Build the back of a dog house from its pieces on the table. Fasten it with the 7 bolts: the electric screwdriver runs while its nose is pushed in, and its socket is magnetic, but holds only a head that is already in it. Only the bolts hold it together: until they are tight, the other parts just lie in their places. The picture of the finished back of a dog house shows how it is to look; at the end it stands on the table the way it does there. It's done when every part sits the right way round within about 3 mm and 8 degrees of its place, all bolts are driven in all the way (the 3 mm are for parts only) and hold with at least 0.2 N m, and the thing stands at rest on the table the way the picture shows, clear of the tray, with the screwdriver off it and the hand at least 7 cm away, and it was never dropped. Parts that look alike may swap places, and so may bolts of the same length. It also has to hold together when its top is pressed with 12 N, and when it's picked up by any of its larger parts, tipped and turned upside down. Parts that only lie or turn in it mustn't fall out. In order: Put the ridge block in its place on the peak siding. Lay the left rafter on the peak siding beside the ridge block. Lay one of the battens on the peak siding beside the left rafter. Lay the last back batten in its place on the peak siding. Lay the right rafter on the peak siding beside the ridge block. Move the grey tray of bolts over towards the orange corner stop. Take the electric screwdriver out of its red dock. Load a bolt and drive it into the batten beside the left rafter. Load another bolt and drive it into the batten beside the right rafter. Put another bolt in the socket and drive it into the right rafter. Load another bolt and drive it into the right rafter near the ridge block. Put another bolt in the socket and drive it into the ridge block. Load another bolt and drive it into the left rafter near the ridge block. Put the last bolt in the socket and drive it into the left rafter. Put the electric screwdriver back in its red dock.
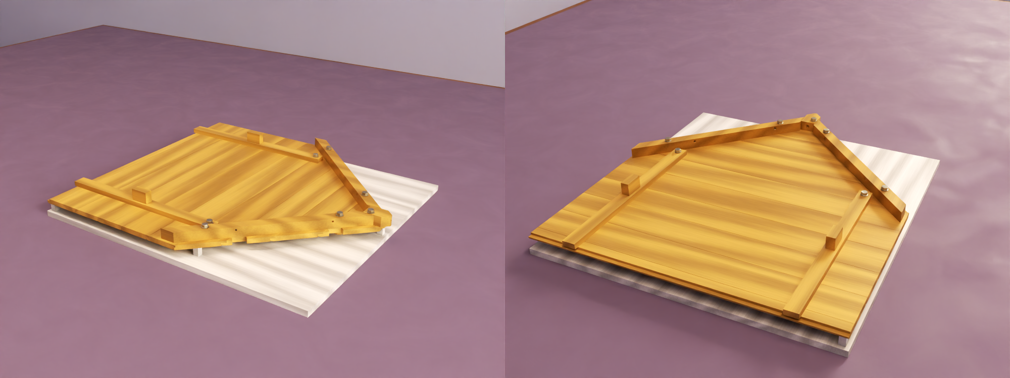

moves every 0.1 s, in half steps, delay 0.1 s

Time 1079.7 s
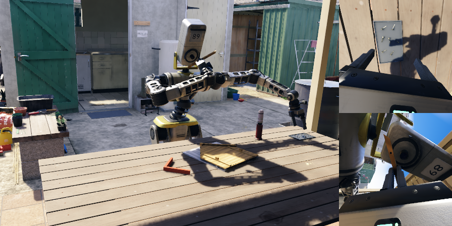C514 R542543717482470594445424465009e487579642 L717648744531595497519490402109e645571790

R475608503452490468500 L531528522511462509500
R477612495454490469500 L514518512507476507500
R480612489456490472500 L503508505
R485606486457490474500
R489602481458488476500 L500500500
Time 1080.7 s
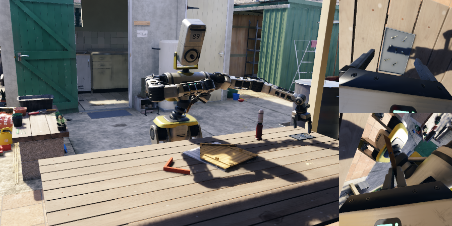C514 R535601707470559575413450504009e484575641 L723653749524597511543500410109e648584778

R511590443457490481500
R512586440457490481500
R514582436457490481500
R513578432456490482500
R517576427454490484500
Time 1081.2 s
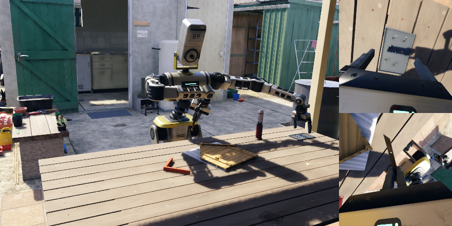C514 R538626691478588543405470512009e483574641 L723653749524597511543500410109e648584778

R521574422451490483500
R524566417450490481500
R526556415448490483500
R521548419451492486500
R517544427456492487500
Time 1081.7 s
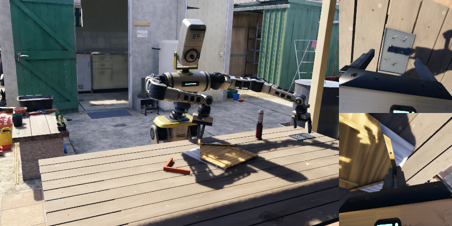C514 R544644668490599496401491511009e485573641 L723653749524597511543500410109e648584778

R511540446467494489500
R508536467480498492500
R504526485489500495500
R499518496
R499510498
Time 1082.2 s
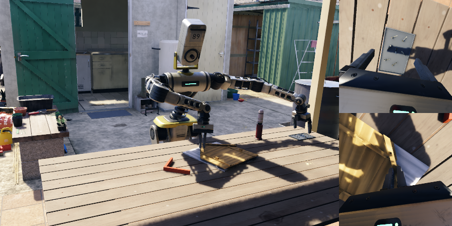C514 R546654657498597475400501508009e486576642 L723653749524597511543500410109e648584778

R500506500498500501500
hold
hold
hold
hold
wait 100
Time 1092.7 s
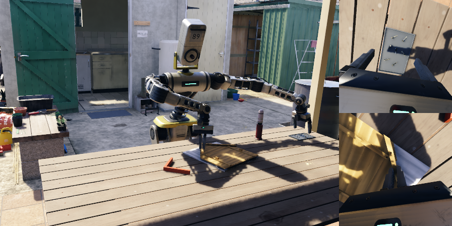C514 R546654657498597474400500508009e486576642 L723653749524597511543500410109e648584778

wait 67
R500500500
hold
hold
hold
hold
hold
hold
hold
hold
hold
hold
hold
hold
hold
hold
hold
hold
hold
hold
hold
hold
hold
hold
hold
hold
hold
hold
hold
hold
hold
hold
hold
hold
hold
hold
hold
hold
hold
hold
hold
hold
R500502500
R500504500503500500500
R500504500506502498500
R503504500509502499500
R503504500510500497500e494498499
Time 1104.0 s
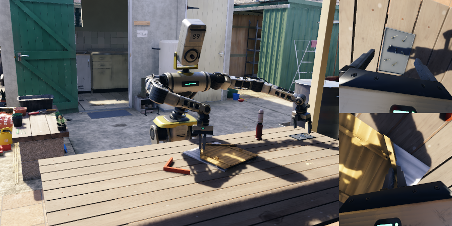C514 R546655657498597477400500509009e486576642 L723653749524597511543500410109e648584778

R500506500510500497500 Le502496496
R500504500509502499500
R500506500509500499500
R498506501507500500500
R498502501506500501500
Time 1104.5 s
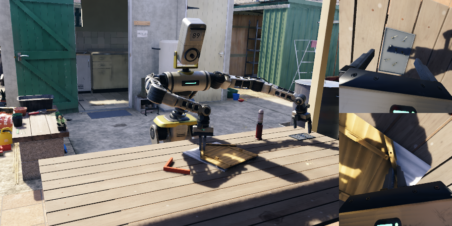C514 R546657657500599486400501509009e483576641 L723653749524597511543500410109e648583777

hold
hold
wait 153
R500500497
R501502494
R499506496
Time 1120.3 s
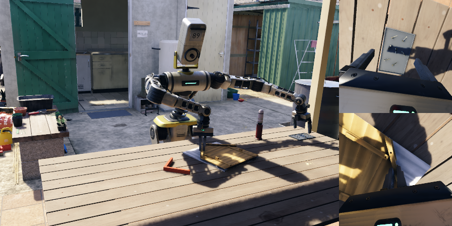C514 R546657657499599488400500509009e483577641 L723653749524597511543500410109e649583777

R499508498
R500508500
R502506499
hold
hold
hold
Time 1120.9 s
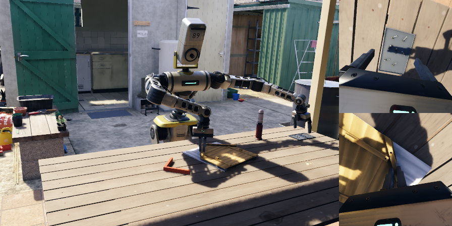C514 R546658657499599488400500509009e483577641 L723653749524597511543500410109e648583777

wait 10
R501504502
R502500503
R502500506
R500500507
R500500507
R501500502
R503500500
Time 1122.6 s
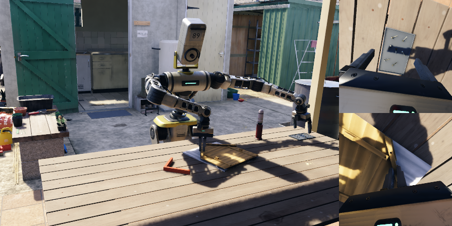C514 R546658658499599488400500509009e483578641 L723653749524597511543500410109e648583777

hold
R498502501
hold
R497502500
R500504497
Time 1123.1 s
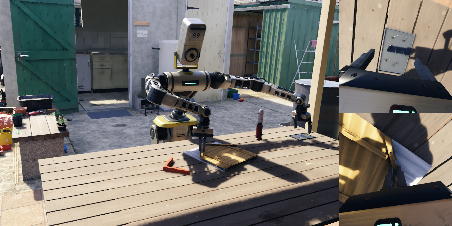C514 R546658658499599488400500509009e483578641 L723653749524597511543500410109e648583777

hold
hold
hold
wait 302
R500502500500500500514
hold
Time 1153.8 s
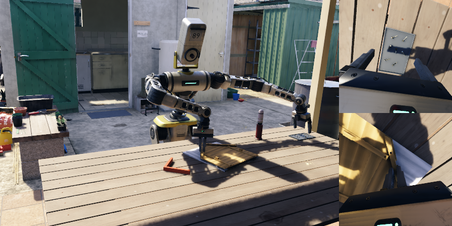C514 R546658658499599488400500509009e483578641 L723653749524597511543500410109e649583777

hold
hold
R500498500 L501500502502498499500
R502492499 L504504502504498495500
R502482499 L503510500506500488500
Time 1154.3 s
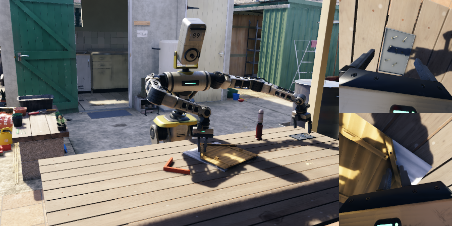C514 R546658658499599488400500509023e483578641 L723653749524596512544500410109e649583777

R500468500500498500500 L506520501511502475500
R499456498500494500503 L510526503516502467500
R497454495500484500500 L508530501514500468500
R493460490497472500496 L507528500510500473500
R488472486497458500500 L502522499507502483500
